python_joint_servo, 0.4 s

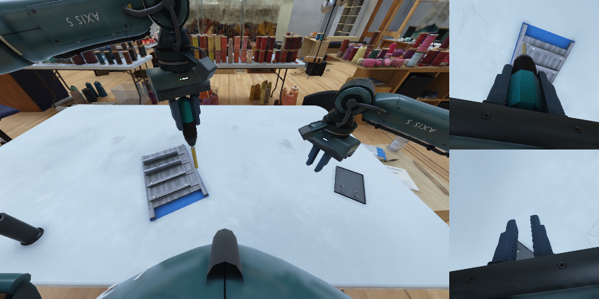R joints 85 61 -78 112 -90 99 -65, 419 -271 153, 0 -1 -100, 89 45 -1, 19. L joints 115 28 -90 95 -67 99 -78, 431 90 294, 1 0 -100, -54 84 0, 34. Torso joints 315. Base. Head 0 42. Camera 113 0 489, 74 0 -67, 0 -100 0
right.servo_j([1.479, 1.057, -1.353, 1.961, -1.563, 1.725, -1.137])
right.gripper.move(0.019)
left.servo_j([2.004, 0.492, -1.577, 1.666, -1.174, 1.730, -1.366])
left.gripper.move(0.034)
torso.move(0.315)
base.move(0.000, 0.000, 0.000)
head.move(0.001, 0.732)

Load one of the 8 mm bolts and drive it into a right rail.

right.servo_j([1.439, 1.129, -1.343, 1.940, -1.582, 1.703, -0.606])
left.servo_j([2.025, 0.294, -1.555, 1.403, -1.167, 1.783, -1.414])
left.gripper.move(0.000)
